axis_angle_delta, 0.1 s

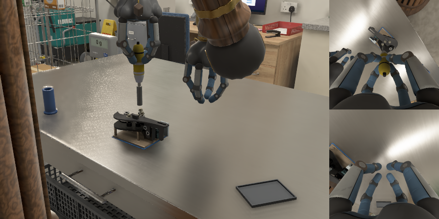R 665 -345 108, -1 0 -100, -34 -94 0, 28, tips 0 -24 179, 23 0 179, 0 23 179, -24 0 179. L 564 -154 250, 0 0 -100, -85 52 0, 24, tips 0 21 178, 21 -3 178, -4 -22 178, -23 3 178. Base. Camera -404 -375 488, 92 14 -37, 15 -99 1

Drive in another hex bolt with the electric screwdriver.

right position: 0.0 0.0 0.0; gripper: 2.7; thumb: 0.0 0.0 0.0; index: 0.1 0.0 0.0; middle: 0.0 0.0 0.0; ring: 0.0 0.0 0.0
left position: 0.5 -0.7 0.2; rotation: -0.98 -0.18 -0.05 0.4; gripper: 0.9; thumb: 0.0 -2.2 -1.3; index: -3.1 0.3 -2.0; middle: 0.4 3.1 -2.0; ring: 3.3 -0.3 -2.1
base: 0.0 0.0 0.0
